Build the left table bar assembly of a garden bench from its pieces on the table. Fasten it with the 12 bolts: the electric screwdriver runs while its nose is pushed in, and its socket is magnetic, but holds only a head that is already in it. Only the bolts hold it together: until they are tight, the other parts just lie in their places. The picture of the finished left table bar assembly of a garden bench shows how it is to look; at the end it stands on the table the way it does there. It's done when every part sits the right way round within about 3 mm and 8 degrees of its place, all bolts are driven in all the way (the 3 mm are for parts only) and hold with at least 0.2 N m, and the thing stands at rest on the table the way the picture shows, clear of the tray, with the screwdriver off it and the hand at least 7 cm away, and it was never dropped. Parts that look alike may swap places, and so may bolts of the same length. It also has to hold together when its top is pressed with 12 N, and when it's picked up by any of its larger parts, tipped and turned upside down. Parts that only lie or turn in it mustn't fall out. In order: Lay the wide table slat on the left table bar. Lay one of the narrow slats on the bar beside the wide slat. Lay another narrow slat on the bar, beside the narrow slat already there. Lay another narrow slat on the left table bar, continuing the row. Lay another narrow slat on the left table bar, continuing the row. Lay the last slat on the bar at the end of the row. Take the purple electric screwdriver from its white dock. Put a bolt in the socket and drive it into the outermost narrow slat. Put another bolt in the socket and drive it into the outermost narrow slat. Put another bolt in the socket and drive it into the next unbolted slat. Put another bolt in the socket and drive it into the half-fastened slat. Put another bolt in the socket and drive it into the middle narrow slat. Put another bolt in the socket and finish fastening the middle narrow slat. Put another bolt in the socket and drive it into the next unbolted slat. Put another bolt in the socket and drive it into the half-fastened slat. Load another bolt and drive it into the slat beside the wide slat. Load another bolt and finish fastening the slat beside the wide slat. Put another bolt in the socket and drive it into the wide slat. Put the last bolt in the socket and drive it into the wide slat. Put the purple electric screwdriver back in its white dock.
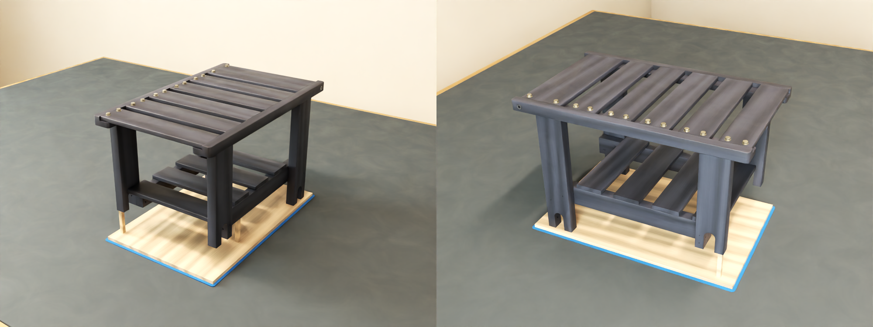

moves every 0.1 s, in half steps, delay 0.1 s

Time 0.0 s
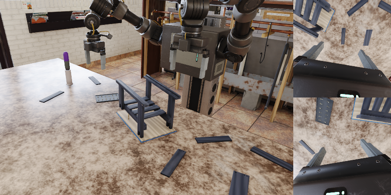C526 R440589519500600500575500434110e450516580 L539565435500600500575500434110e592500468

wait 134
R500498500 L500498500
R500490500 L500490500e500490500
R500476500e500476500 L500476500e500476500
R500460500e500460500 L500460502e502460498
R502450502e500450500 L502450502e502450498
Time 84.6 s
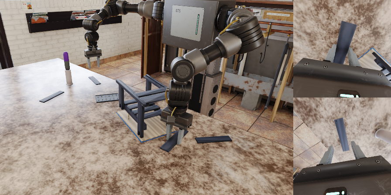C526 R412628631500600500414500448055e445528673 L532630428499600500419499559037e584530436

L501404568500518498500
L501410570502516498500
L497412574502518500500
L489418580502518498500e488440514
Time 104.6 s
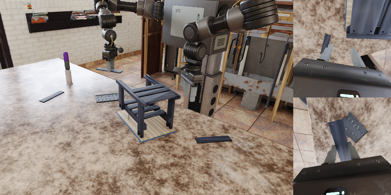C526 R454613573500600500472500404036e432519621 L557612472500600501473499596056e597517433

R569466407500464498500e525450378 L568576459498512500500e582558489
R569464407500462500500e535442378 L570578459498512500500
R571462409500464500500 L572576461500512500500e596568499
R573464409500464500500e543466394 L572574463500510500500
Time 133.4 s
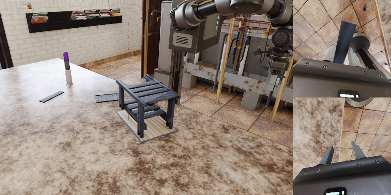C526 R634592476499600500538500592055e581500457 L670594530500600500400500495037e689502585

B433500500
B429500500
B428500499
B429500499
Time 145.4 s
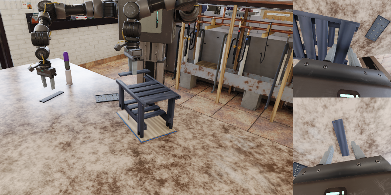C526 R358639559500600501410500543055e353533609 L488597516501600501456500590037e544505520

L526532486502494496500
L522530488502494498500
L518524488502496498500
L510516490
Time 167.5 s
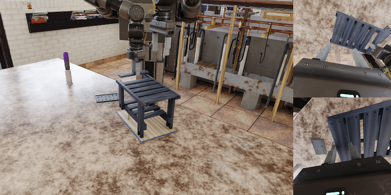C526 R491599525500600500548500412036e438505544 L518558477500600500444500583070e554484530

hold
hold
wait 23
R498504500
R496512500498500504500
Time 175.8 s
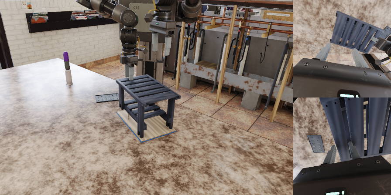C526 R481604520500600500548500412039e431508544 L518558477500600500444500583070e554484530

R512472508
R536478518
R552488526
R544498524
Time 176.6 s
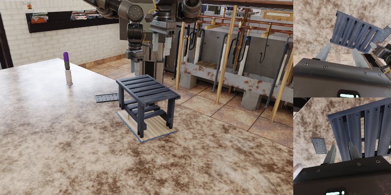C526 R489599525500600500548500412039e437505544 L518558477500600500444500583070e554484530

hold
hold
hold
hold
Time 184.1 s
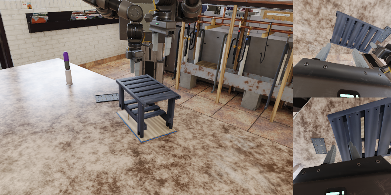C526 R489599525500600500548500412039e436505544 L518558477500600500444500583070e554484530

R486486514500514500500 L478520516e498498502
R472496532500532500500 L460538528
R458514552500548500470 L444552539
R447530560500566498500 L430562547
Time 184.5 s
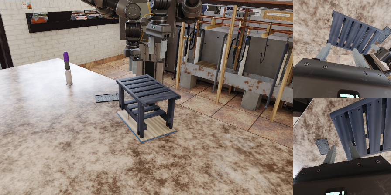C526 R484599531500600500530500405039e430506545 L511565482500600500444500583070e553486529

R445540561500574500500e442532501 L426564551
R449544556500580500500 L426564551
R456548552500580500500 L427564553
R458552548502580500500 L432562551
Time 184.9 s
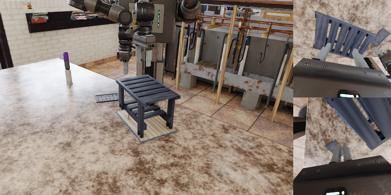C526 R474607542500600500478500402009e419513545 L497577493500600500444500583070e547493527

R460556546502580500500 L438558547
R462562544500580500500 L452544534
R464568544500578500500e474558504 L468530522
R466568544500572500500 L486514510
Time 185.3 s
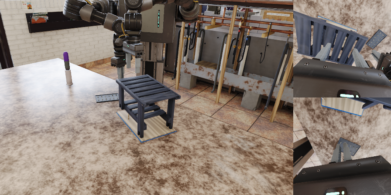C526 R467619551500600500431500428009e412525546 L487587500500600500444500583070e541499527

R468562540500562500500
R476550530500544502500
R484532518500526502500
R494514508500510500500
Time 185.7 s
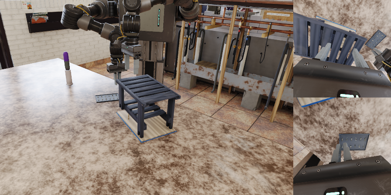C526 R462629557499600500411499454009e409534548 L486587500500600500444500583070e540499527

hold
hold
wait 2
B500500499
R498500502 L496500502 B500500494
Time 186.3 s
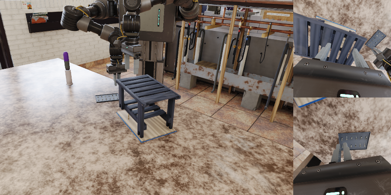C526 R462630557500600500411500455009e408535548 L486587500499600500444500583070e540499527

R492500504500504500500 L488500504500502500500 B500500486
R482500510500506500500 L472500506500506500500 B500500476
R474500514500508500500 L460500508500508498500 B500500467
R472500518500508500500 L454500512500508498500 B500500459
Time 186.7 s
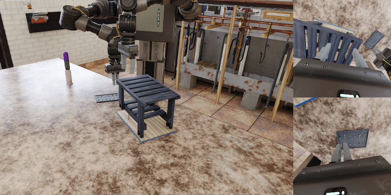C526 R456630561500600500408500461009e400535556 L477587502499600500450499587070e529499527

R474500518500508500500 L456500514500508500500 B500500452
R480500518500508500500 L462498512500508500500 B500500444
R484500516500508500500 L466498514500508500500 B500500438
R484498518500508500500 L468500516498508500500 B500500431
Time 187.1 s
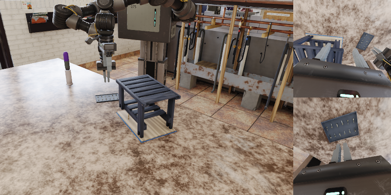C526 R441630573500600500402500481009e384535576 L449587512500600501468499595070e503500530

R484500518500506500500 L470500516498506500500 B500500427
R486500518500506500500 L474500516500506500500 B500500422
R490500516 L478498516500506500500 B500500419
R494498512500504500500 L484498514 B500500416
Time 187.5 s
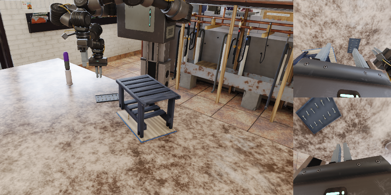C526 R425630593500600500400500507009e371535609 L418588532500600500494500600070e475501540

R496498510500504500500 L488498512500502502500 B500500414
R498500510 L492500510500502502500 B500500412
R498500508500502500500 L494500508 B500500413
L498500504500502500500 B500500413
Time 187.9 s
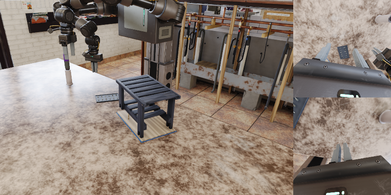C526 R416630618500600500405500533009e366536646 L392588560500600500520500598070e450502554

L502498500 B500500416
R502498496 L506498494500500500500 B500500419
R502498490500498500500 L506498490500498500500 B500500421
R502500488500496500500 L506500486 B500500426
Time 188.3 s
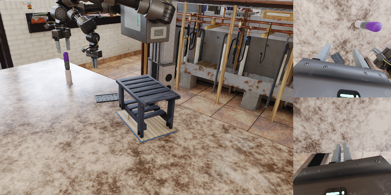C526 R413630641500600500416500555009e371535679 L376587590500600500543500590070e432502569

R502500488500496500500 L506500484500496500500 B500500432
R500500484500496500500 L508500476500494500500 B500500438
R498498480500494500500 L510500470500494500500 B500500445
R498500476500494500500 L510500466500494500500 B500500453
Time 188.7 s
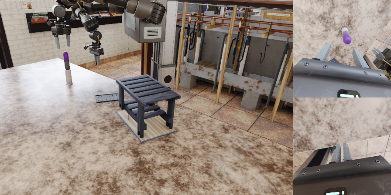C526 R414630655500600500425500566009e378535697 L370587611500600500556500583070e422501578

R498500474500492500500 L508498464500494502500 B500500461
R496500472500492500500 L508498462500492500500 B500500468
R496498474500492500500 L506500460500492500500 B500500477
R496500472500492500500 L508500460500492500500 B500500486
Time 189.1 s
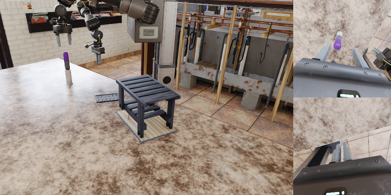C526 R415630662501600500430500572009e387535709 L368587622500600500562500578070e414500581

R494500470500492502500 L508500456500492500500
R496500470500492502500 L508500458502492500500
R496498478500494500500 L506500464502492500500
R498500486 L504500478
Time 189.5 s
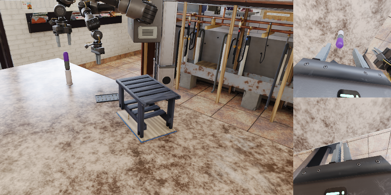C526 R415630658500600500428500569009e387535705 L369587616499600501559500580070e413499573

R498500494500498500500 L502500490
L502500500
hold
hold
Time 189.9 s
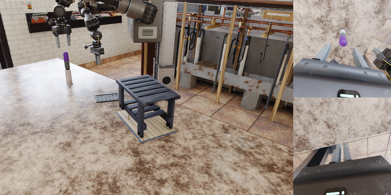C526 R414630657500600500427500568009e387535704 L370587614500600501558500581070e413499572

hold
hold
hold
hold
hold
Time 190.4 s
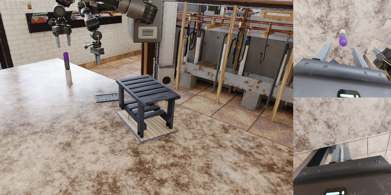C526 R414630657500600500427500568009e387535704 L370587614500600501558500581070e413499572

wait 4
L502512500
L502530502
L502558504
L500580504
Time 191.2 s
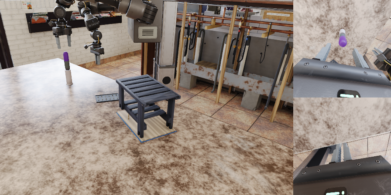C526 R414630657500600500427500568009e387535704 L370591614500600501558500581070e412503572

L502588502500502500500
L502580500
L500562498
L500548498
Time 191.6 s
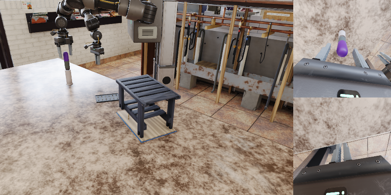C526 R414630657500600500427500568009e387535704 L370608614500600500559500581070e410513573

L500530500
L498518502
L498508502
hold
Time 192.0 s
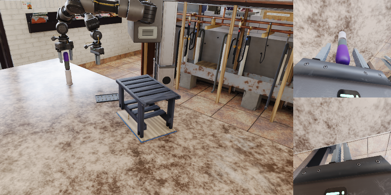C526 R414630657500600500427500568009e387535704 L370613614500600501559500581070e409516574

L500502500
L500500500500500500460
L500500500500500500460
L500500500500500500460
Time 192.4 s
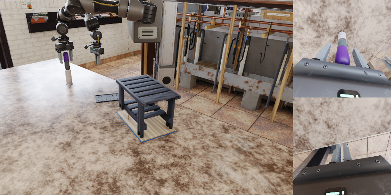C526 R414630657500600500427500568009e387535704 L370614614500600501559500581070e409517574

L500500500500500500460
L502500500500500500460
L502498500500500500462
hold
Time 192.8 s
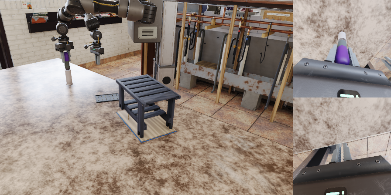C526 R414630657500600500427500568009e387535704 L370614615500600501559500581033e409517574

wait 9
L500494500
L500488500
L500472500
L500454500
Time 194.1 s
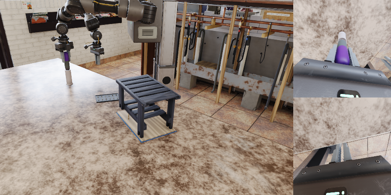C526 R414630657500600500427500568009e387535704 L370613614500600501559500581033e409516574

L500432500
L500414500
L500404500
L502402502
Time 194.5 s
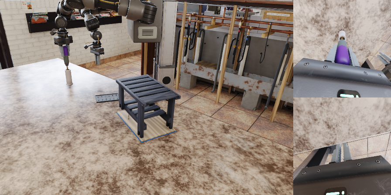C526 R414630657500600500427500568009e387535704 L370599614500600501559500581033e411506573

L502410502
L502426502
L500450500
L500474500
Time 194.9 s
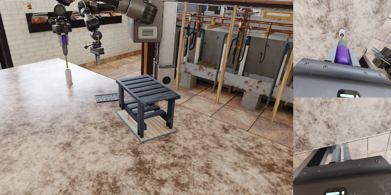C526 R414630657500600500427500568009e387535704 L370584615500600501559500581033e413498573

hold
hold
hold
hold
hold
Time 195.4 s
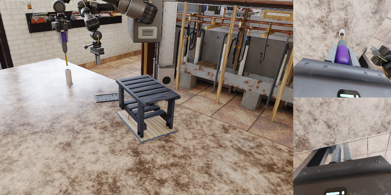C526 R414630657500600500427500568009e387535704 L370581615500600501559500581033e414496573

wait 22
L502496500
R496500506 L508488498
R492500512 L518478494
R488500516 L544466488
R486500516 L572458485e525450446
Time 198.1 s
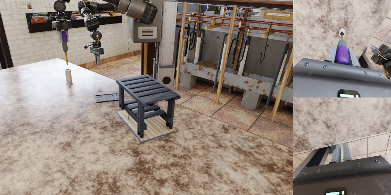C526 R413630658500600500427500568009e387535707 L372579614500600501559500581033e415493569

R490498512 L594454477e537436438
L608454475
L612454475
L610454479e539456442
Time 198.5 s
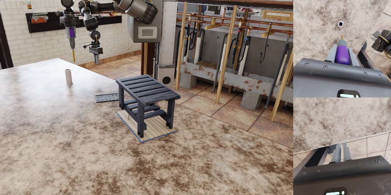C526 R411630660500600500427500568009e387535709 L390571610499600501559500581033e422482556

L606456479500498498500
L606458477
L604456475
L604454473
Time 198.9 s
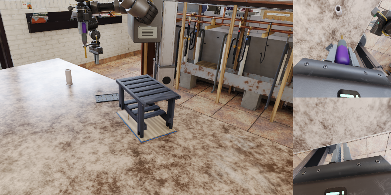C526 R411630660500600500427500568009e387535709 L411562605499600501558500581033e430475546

L602456475e552460460
L600460477
L580466483
L554474487
